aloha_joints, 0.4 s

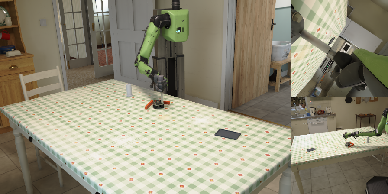R joints 3 29 87 -7 -61, 609 -408 153, 74 -67 -9, 67 74 -6, 0, tips 35 63 103, 20 36 69, 6 36 69, -9 32 64. Torso joints 730. Base. Camera 2227 -1072 686, -89 32 -32, 35 93 -5
[0.046, 0.508, 1.524, -0.130, -1.058, 0.00, 0.035, 0.063, 0.103, 0.020, 0.036, 0.069, 0.006, 0.036, 0.069, -0.009, 0.032, 0.064, 0.730, 0.000, 0.000, 0.000]

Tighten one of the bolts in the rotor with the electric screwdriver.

[0.038, 0.512, 1.540, -0.145, -1.048, 0.00, 0.035, 0.065, 0.102, 0.020, 0.046, 0.057, 0.005, 0.044, 0.058, -0.010, 0.040, 0.051, 0.730, 0.000, 0.000, 0.000]
